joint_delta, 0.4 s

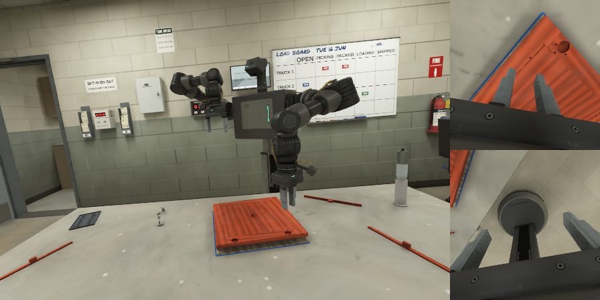R joints 119 18 -83 129 -84 31 -156, 371 -107 351, 0 -1 -100, 0 -100 1, 110. L joints 94 41 -112 86 -71 5 28, 558 365 101, 0 -1 -100, 96 -28 0, 29. Torso joints 725. Base. Camera 1219 662 428, -75 -64 -16, -64 77 -9

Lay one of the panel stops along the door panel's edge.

R499500500500500499500500 L502602502480488498581507 T503 B500500500
